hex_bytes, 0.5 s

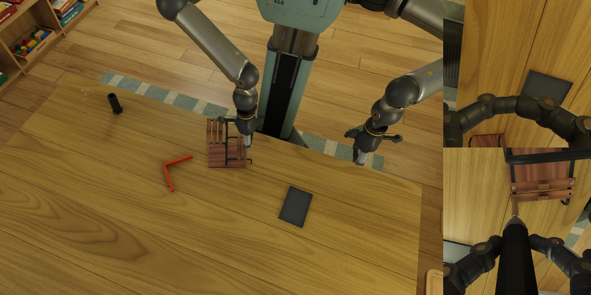R 96 937 629, 10 99 2, 2 -2 100, 21, tips 0 -22 144, 23 77 145, 0 17 145, -23 78 145. L 444 880 526, 0 100 1, -19 1 -98, 0, tips 0 6 128, 23 -90 139, 0 -5 130, -23 -80 144. Base. Camera 1143, 0 85 53, 100 0 0

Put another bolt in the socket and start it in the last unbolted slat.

7FF80283A800800800F26800800800800800800800800800800800800800800800800800800FFF800800800800800800800800800800800800800800800
